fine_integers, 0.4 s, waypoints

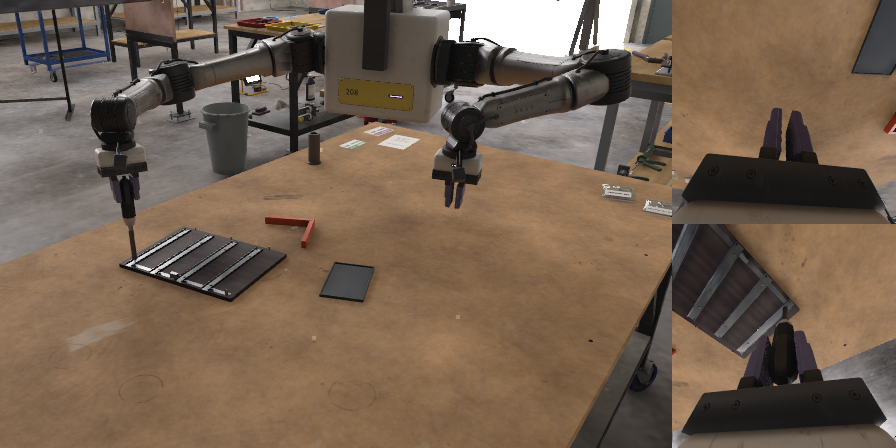R 657 -385 179, 8 9 -99, 77 -64 1, 27. L 431 290 190, 0 0 -100, 0 -100 0, 10. Base. Camera 1660 472 705, -85 -31 -43, -35 94 2
65703,-38469,17853,-27999,-13156,-1736,2704,43100,28952,18961,-31409,18,-10,969,0,0,0

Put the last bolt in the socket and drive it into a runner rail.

65965,-38614,17763,-28018,-13150,-1650,0,43059,28955,18950,-31409,18,-6,984,-8,-18,1
